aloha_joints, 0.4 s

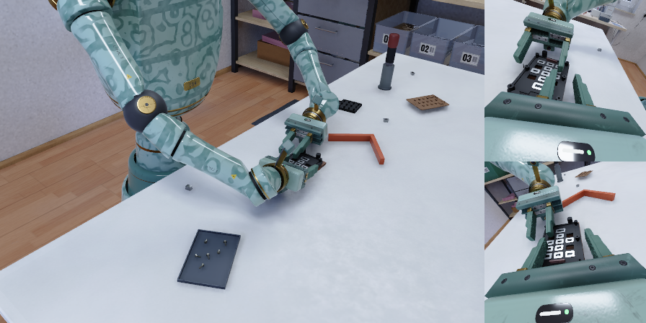R joints 51 8 -70 39 -62 72 -133, 487 51 793, -12 96 -27, 99 12 0, 72. L joints 32 38 -60 78 -55 52 -124, 429 83 793, 13 -96 -25, -99 -13 0, 32. Torso joints 335. Base. Camera 1016 -773 1446, -55 62 -55, 75 66 0
[0.553, 0.671, -1.041, 1.369, -0.956, 0.907, -2.157, 0.29, 0.897, 0.147, -1.221, 0.682, -1.078, 1.254, -2.322, 0.65, 0.335, 0.000, 0.000, 0.000]

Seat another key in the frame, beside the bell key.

[0.555, 0.663, -1.042, 1.357, -0.958, 0.911, -2.163, 0.29, 0.901, 0.128, -1.221, 0.648, -1.077, 1.266, -2.340, 0.65, 0.335, 0.000, 0.000, 0.000]
